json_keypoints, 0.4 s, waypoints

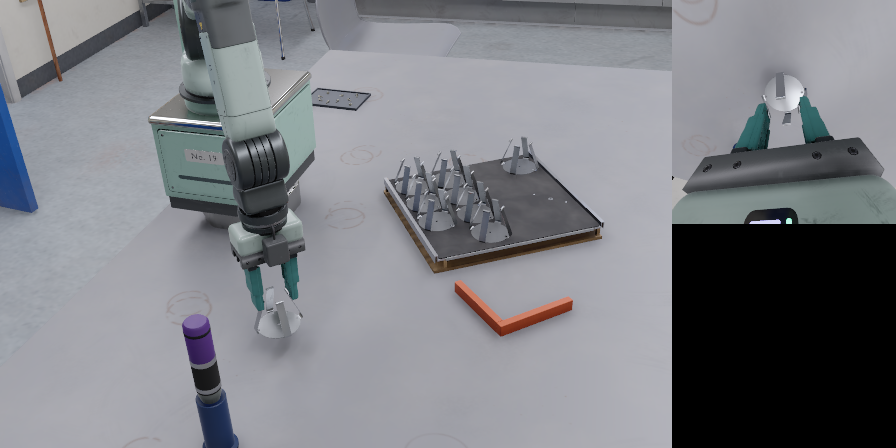R 232 -370 97, 0 0 -100, 70 72 0, 43. Camera 714 -1230 812, -34 78 -52, 93 36 -7
{"arm": {"points": [231.6, -369.9, 216.7, 209.9, -393.0, 96.7, 253.5, -347.9, 96.6]}}

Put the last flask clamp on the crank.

{"arm": {"points": [259.2, -329.6, 265.1, 239.2, -347.1, 145.1, 279.2, -312.4, 145.0]}}
